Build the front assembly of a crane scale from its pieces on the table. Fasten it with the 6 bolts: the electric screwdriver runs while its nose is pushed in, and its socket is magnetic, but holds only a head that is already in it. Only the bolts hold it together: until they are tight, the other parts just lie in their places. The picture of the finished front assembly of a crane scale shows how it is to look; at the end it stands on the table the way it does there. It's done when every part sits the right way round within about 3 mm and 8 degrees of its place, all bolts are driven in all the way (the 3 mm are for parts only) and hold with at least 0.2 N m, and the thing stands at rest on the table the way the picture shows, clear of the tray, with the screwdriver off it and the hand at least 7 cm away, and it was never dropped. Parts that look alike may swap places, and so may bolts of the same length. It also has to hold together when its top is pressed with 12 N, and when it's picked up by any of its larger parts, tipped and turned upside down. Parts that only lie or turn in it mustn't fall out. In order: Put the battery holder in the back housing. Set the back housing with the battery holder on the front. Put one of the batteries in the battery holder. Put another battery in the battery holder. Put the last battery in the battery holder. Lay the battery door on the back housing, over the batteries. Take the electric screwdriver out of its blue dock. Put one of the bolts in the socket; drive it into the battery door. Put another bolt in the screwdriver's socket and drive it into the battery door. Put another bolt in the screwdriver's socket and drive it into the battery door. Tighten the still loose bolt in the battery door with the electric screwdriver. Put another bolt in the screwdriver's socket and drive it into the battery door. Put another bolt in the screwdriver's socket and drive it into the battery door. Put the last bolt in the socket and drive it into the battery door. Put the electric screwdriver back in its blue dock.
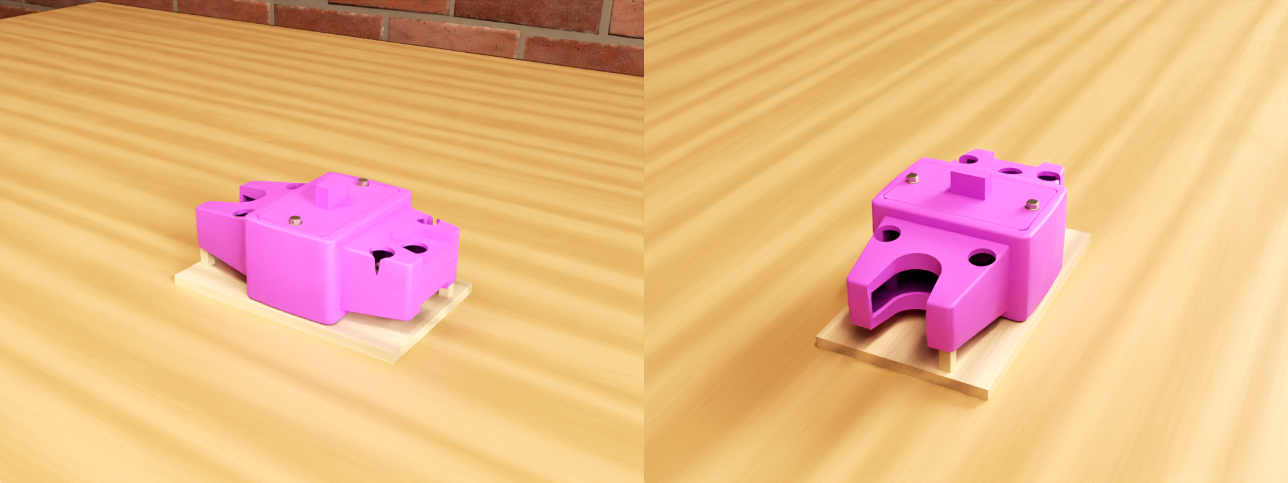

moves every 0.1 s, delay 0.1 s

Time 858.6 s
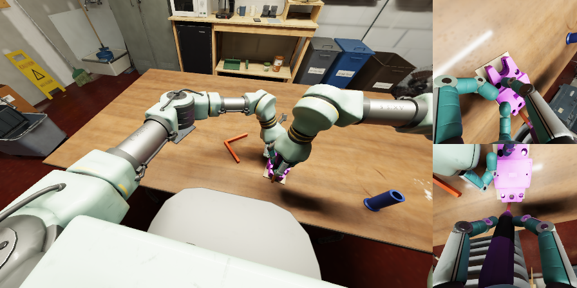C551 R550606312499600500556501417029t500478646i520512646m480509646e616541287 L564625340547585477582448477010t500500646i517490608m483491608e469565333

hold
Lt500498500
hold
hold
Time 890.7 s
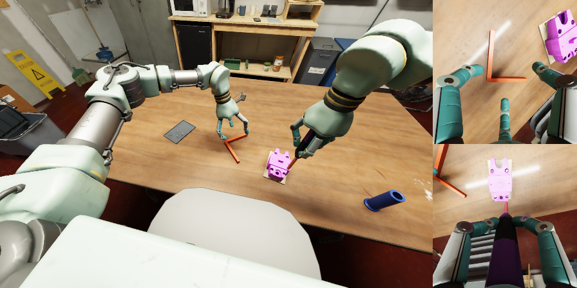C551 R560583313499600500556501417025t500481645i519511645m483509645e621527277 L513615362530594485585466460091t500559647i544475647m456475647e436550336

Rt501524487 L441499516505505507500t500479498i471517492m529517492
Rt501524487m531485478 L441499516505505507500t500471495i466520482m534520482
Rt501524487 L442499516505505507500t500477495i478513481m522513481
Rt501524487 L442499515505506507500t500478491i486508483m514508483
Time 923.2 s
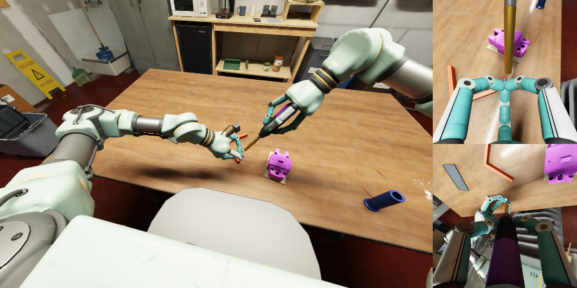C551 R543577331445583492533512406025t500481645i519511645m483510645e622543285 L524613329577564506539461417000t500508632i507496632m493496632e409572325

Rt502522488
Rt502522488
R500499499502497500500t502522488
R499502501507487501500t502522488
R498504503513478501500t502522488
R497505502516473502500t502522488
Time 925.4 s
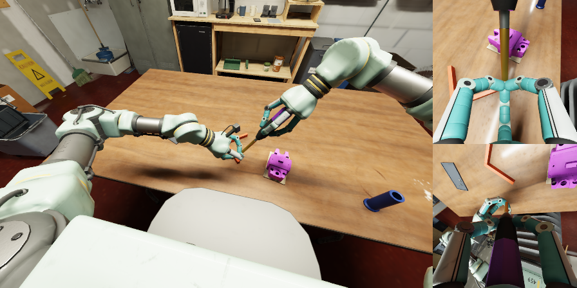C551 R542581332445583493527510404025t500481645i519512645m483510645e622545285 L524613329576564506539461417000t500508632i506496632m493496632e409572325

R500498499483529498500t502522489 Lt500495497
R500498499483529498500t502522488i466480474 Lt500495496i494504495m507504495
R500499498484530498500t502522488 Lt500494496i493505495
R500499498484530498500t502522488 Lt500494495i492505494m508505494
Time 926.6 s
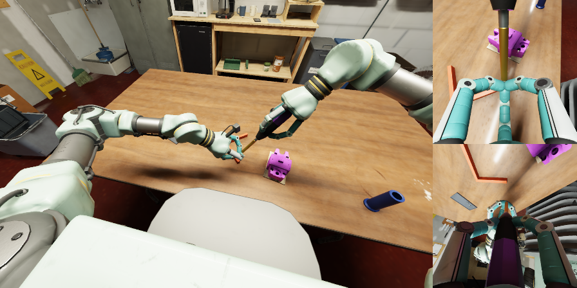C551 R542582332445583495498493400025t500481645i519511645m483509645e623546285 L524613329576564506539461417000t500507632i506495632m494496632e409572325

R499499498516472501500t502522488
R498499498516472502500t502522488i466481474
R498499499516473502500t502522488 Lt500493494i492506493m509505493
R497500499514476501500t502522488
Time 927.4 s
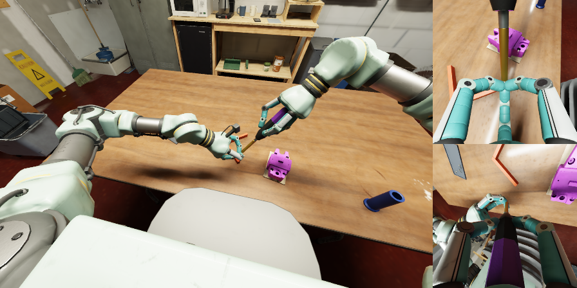C551 R541581332446584490556527422025t500481645i519512645m483510645e621545287 L524613329576564506539461417000t500507632i506495632m494496632e409572325

R501497499t502522488
Rt502522488 Li493507493
Rt502522488i466480474
Rt502522488
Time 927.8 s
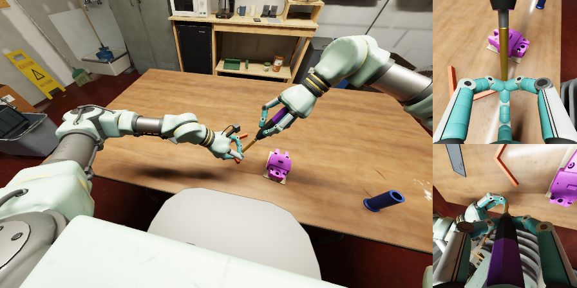C551 R542581332447584490558528424025t500481645i519511645m483510645e621545287 L525613329577564506539461417000t500507632i506495632m494496632e409572325

Rt502522488 Lt500494495i495506495m507504495
Rt502522488i467481475 Lt500496497i497504497m504502498
Rt502522488 Lm504503497
Rt502522488
Rt502522488i466480474 Li497504497
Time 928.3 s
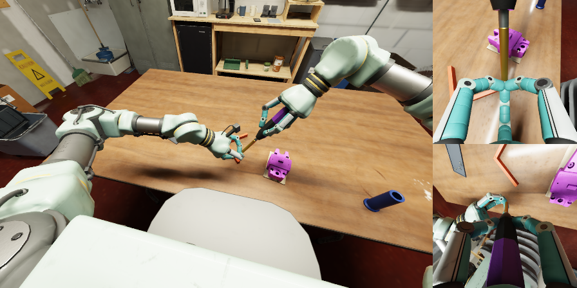C551 R542581332447584490558528423025t500481645i519511645m483510645e621545287 L525613329577564506539461417000t500507632i506495633m494496632e409572325

Rt502522488
Rt502522488
R500497499t502522488i467481475
R501495499t502522488
R502492498t502522488
R503491498t502522488i466480474
R503491497t502522488
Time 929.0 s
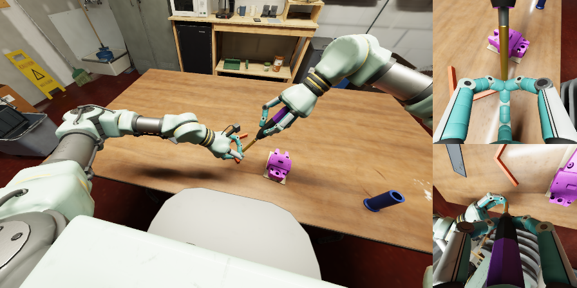C551 R542580332447584490558528423025t500481645i519511645m483510645e621544286 L525613329577564506539461417000t500507632i506496633m494496632e409572325

R503492496t502522488
R502493496t502522488i467481475
Rt502522488 L500500499
Rt502522488
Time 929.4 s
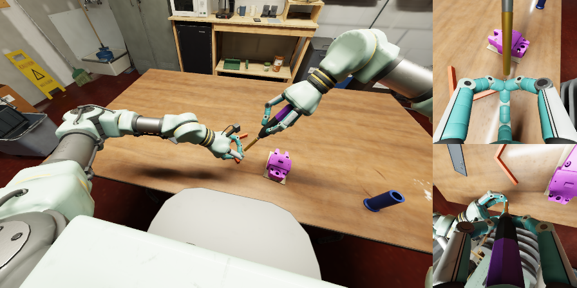C551 R543578331447584490558528423025t500481645i519511645m483510645e622543286 L525613329577564506539461417000t500507632i506496633m494496632e409572325

Rt502522488i466481474
Rt502522488
Rt502522488
R500498499t502522488
Rt502522488 Li498503498
Rt502522488
Rt502522488
Rt502522488 Lt500495496i497504498
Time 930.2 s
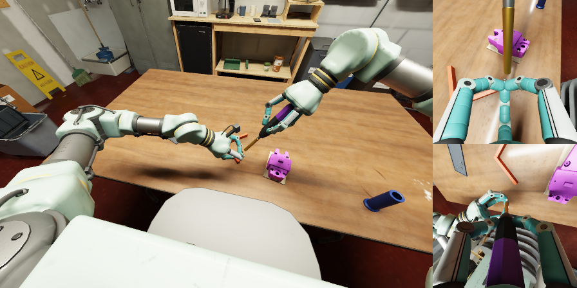C551 R543578331447584490558528423025t500481645i519511645m483510645e622543286 L525613329577564506539461417000t500507632i506495633m494496632e410572325

Rt502522488
Rt502522488
Rt502522488
Rt502522488
Rt502522488
Rt502522488
Rt502522488
Rt502522488
Rt502522488
Rt502522488
Rt502522488
Rt502522488
Rt502522488
Rt502522488
Rt502522488
Rt502522488
Rt502522488
Rt502522488
Rt502522488
Rt502522488
Rt502522488 Li498503498
Rt502522488
Rt502522488
Rt502522488
Rt502522488
Rt502522488
Rt502522488
Rt502522488
Rt502522488
Rt502522488i467480475
Rt502522488
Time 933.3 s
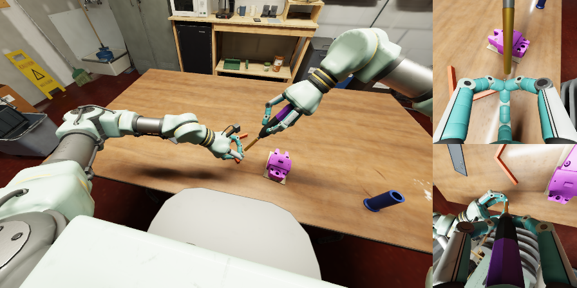C551 R543578331447584490558528423025t500481645i519511645m483510645e622543285 L525613329577564506539461417000t500507632i506495633m494496632e409572325

Rt502522488
Rt502522488
Rt502522488
Rt502522488
Rt502522488
Rt502522488
Rt502522488
Rt502522488
Rt502522488i466481475
Rt502522488
Rt502522488
Rt502522488
Rt502522488
Rt502522488
Rt502522488
Rt502522488
Rt502522488
R500498499500501500500t502522488
R500500501495509500500t502522488
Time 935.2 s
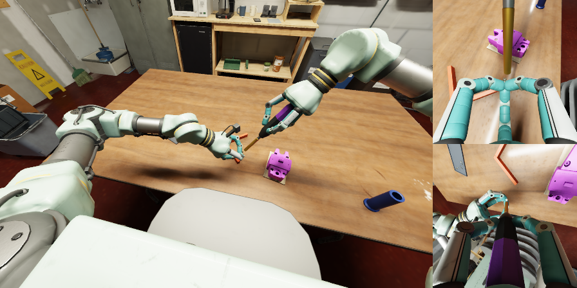C551 R543578331447584490558528423025t500481645i519511645m483510645e622543285 L525613329577564506539461417000t500507632i506495633m494496632e409572325

R500503502489519499500t502522488
R499505502485526498500t502522488
R498505500484528498500t502522488
R497503499485526498500t502522488 L499498498
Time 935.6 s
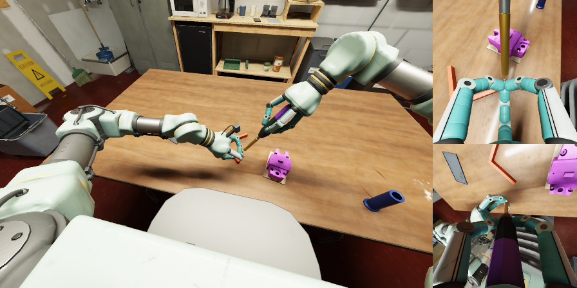C551 R543579332446584491542518411025t500481645i519511645m483510645e622544285 L525613329577564506539461417000t500507632i506495633m494496632e409572325

R498502499487524499500t502522488
R498501499489521499500t502522488
R499500499491517499500t502522488
R499499499494510499500t502522488
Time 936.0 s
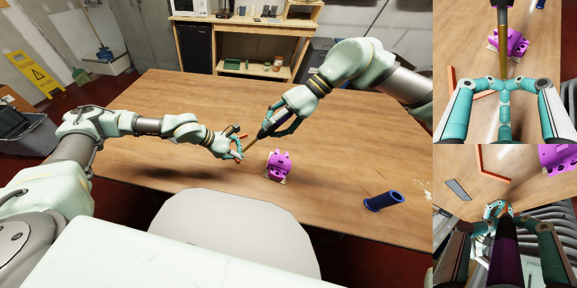C551 R543581332445583494512501401025t500481645i519511645m483510645e622546285 L524613329577564506539461417000t500507632i506495633m494496632e409572325

R499498499498503499500t502522488
R498498498504492500500t502522488
R498497498511481501500t502522488
R499497498515474502500t502522488 L500498499t500497498i497503498
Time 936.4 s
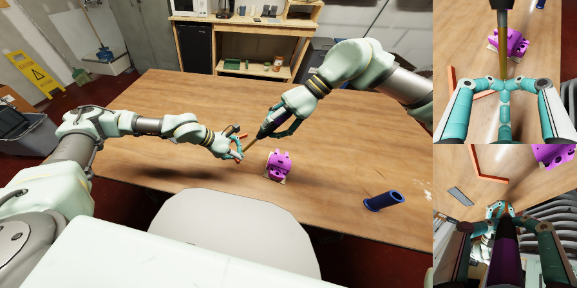C551 R542581332445584494506497400025t500481645i519511645m483510645e622546285 L524613329576564506539461417000t500507632i506495633m494496632e409572325

R499497499517471502500t502522488
R500498498517471502500t502522488
R500498498517471501500t502522488
R500498498516471501500t502522488 Lt500496497
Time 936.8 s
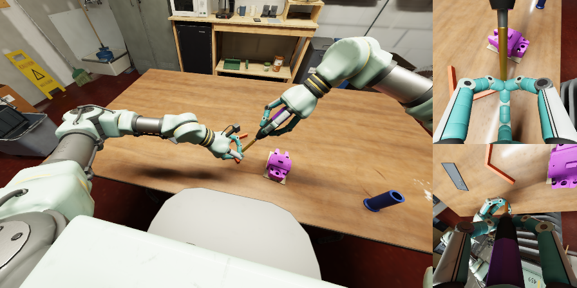C551 R542581332445583492540517410025t500481645i519511645m483510645e621545286 L524613329576564506539461417000t500507632i506496633m494496632e409572325

R499498498517471501500t502522488 Lt500497498
R498498498517471502500t502522488i466481474
R498498498517471502500t502522488
R499497498516470502500t502522488i467481475
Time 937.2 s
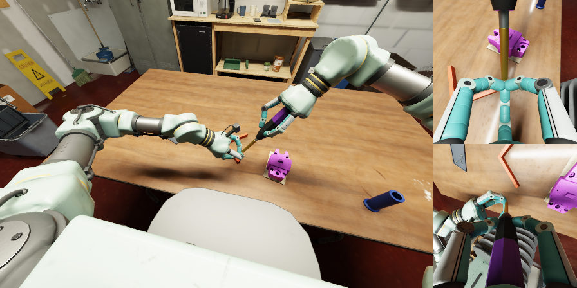C551 R542581332447584490568535436025t500481645i519512645m483510645e621544287 L524613329577564506539461417000t500507633i506496633m493496632e409572325

R500498498517470502500t502522488
R500498498517471502500t502522488 Lt500496497
R500498498516473501500t502522488
R500497498507487501500t502522488
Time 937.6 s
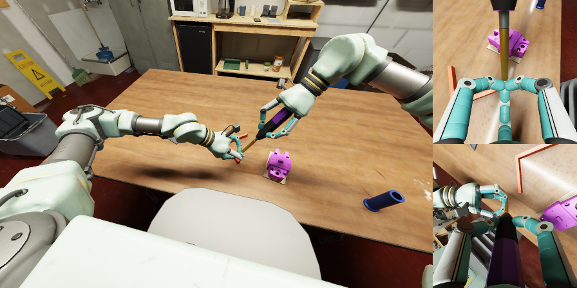C551 R542581331449585489584547475025t500481645i519512645m483510645e620544288 L524613329577564506539461417000t500507633i506496633m494496632e409572325

R499498499497504500500t502522488
R499498499489519499500t502522488
R499499499485526498500t502522488 L500499499
R500499499484528498500t502522488
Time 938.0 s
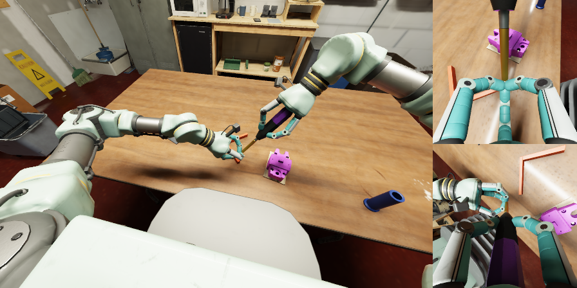C551 R541581331449585488585548478025t500481645i519512645m483510645e619543288 L524613329577564506539461417000t500507632i506496633m493496632e409572325

R500498499484528499500t502522488
R501498499484528499500t502522488
R500498499484528498500t502522488
R500498499484528498500t502522488e501499499
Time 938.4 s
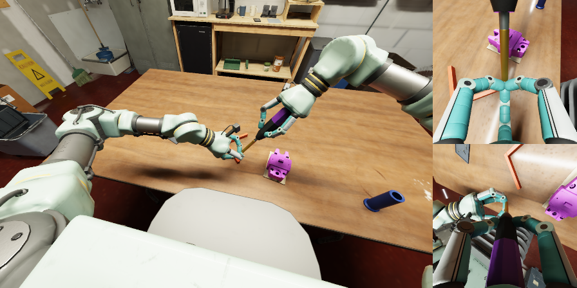C551 R542581331447584489571537440025t500481645i519511645m483510645e620545287 L524613329577564506539461417000t500507632i507496633m494496632e409572325

R499499499484527498500t502522488 Lt500496498
R500499499486525498500t502522488
R500500499488521498500t502522488
R500499499492515499500t502522488 Lm505503497
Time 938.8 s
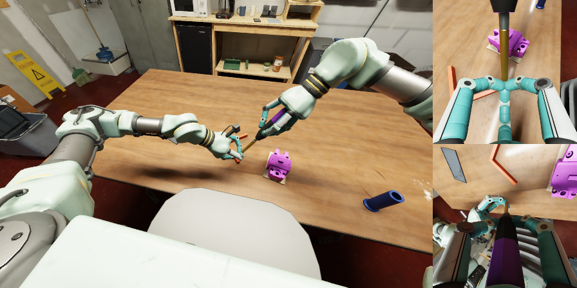C551 R541582332446584491546520413025t500481645i519511645m483510645e621545286 L524613329576564506539461417000t500507633i507495633m494496632e409572325

R500498499495509500500t502522488i466481474 Li495503496
R501496499498504500500t502522488
R501495499t502522488i467481475
Rt502522488
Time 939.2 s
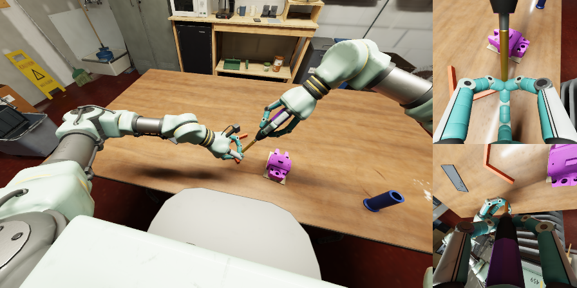C551 R542582332445583492533513406025t500481645i519511645m483510645e622546286 L524613329577564506539461417000t500507633i507495633m494496632e409572325

R501496499t502522488
Rt502522488
Rt502522488i466481474
Rt502522488
